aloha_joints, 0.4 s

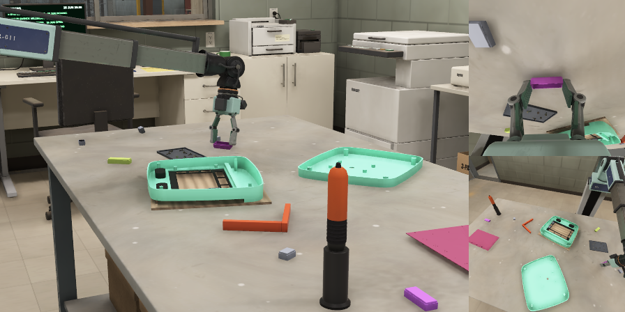R joints -7 80 207 206 -7 -91 151, 860 66 26, -18 -14 -97, 60 -80 0, 57. Torso joints 675. Base. Camera 70 -1856 473, 38 89 -23, 92 -40 -1
[-0.119, 1.388, 0.207, 0.206, -0.130, -1.587, 2.631, 0.59, 0.675, 0.000, 0.000, 0.000]

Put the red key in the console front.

[-0.144, 1.368, 0.233, 0.232, -0.231, -1.796, 2.652, 0.49, 0.675, 0.000, 0.000, 0.000]
